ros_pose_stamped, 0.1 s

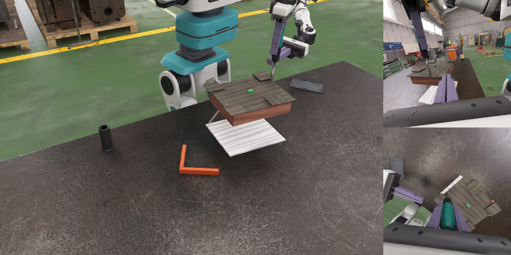R 476 -89 318, -6 -3 -100, 34 -94 0, 27. L 400 12 214, 0 -99 -14, -100 0 0, 2. Base. Camera 1111 -1067 802, -60 54 -59, 67 74 0
right_pose: {position: {x: 0.4759, y: -0.0893, z: 0.3179}, orientation: {x: 0.984, y: 0.173, z: -0.034, w: 0.008}}
right_gripper: {position: 0.0268}
left_pose: {position: {x: 0.3996, y: 0.0115, z: 0.2139}, orientation: {x: 0.532, y: -0.533, z: 0.464, w: 0.466}}
left_gripper: {position: 0.0016}
base: {forward: 0.0000, left: 0.0000, turn_left: 0.000}

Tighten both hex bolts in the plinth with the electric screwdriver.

right_pose: {position: {x: 0.4754, y: -0.0912, z: 0.3189}, orientation: {x: 0.961, y: 0.275, z: -0.039, w: 0.011}}
right_gripper: {position: 0.0000}
left_pose: {position: {x: 0.3993, y: 0.0114, z: 0.2138}, orientation: {x: 0.532, y: -0.533, z: 0.464, w: 0.466}}
left_gripper: {position: 0.0001}
